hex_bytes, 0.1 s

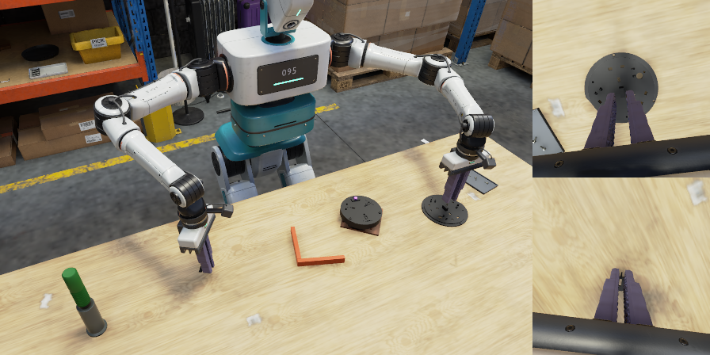R -153 888 678, 10 99 -5, -21 -3 -98, 8. L 563 867 922, 0 100 0, -93 0 -36, 17. Base. Camera 927, 0 65 76, 100 0 0

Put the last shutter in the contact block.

8A37B27D68067FC5ABF1B800800800800800800DE6800800800
